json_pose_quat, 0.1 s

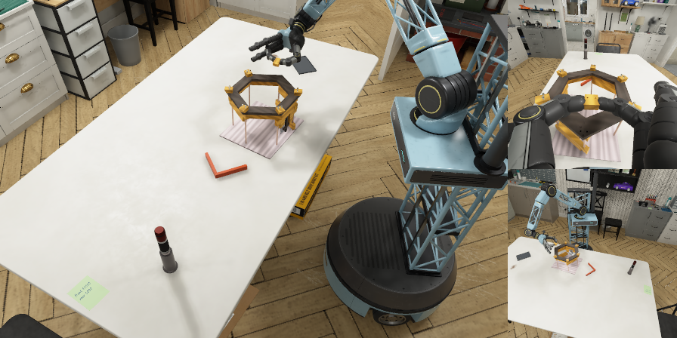R 612 -322 268, 40 87 -28, 91 -41 1, 16, tips 0 -22 157, 30 111 168, 0 17 159, -30 110 168. Base. Camera 569 1095 1154, 6 -68 -73, -100 -10 0
{"arm": {"position": [0.612, -0.322, 0.268], "rotation": [0.321, -0.672, -0.436, -0.506], "gripper": 0.016, "thumb": [0.000, -0.022, 0.157], "index": [0.030, 0.111, 0.168], "middle": [0.000, 0.017, 0.159], "ring": [-0.030, 0.110, 0.168]}, "base": [0.000, 0.000, 0.000]}

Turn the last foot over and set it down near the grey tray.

{"arm": {"position": [0.612, -0.323, 0.244], "rotation": [0.304, -0.660, -0.338, -0.598], "gripper": 0.013, "thumb": [0.000, -0.021, 0.157], "middle": [0.000, 0.015, 0.158], "ring": [-0.030, 0.111, 0.167]}}
